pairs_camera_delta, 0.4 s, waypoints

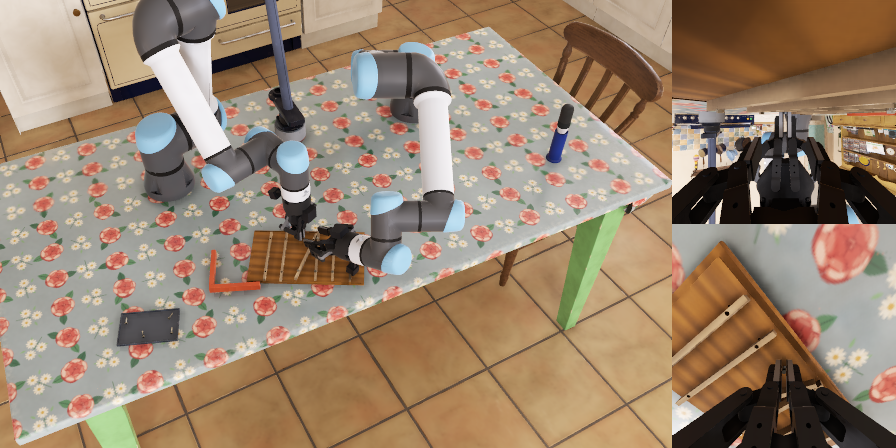R -100 21 1821, 2 68 74, 64 -57 51, 4. L -49 36 1777, -71 -18 69, -64 57 -51, 51. Camera 2151, -1 -68 -73

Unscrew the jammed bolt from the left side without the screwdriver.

R: position x=+0 y=+1 z=+1 rotation rx=-0.2 ry=+0.2 rz=+0.1 grip=-4 | L: position x=+0 y=+0 z=+0
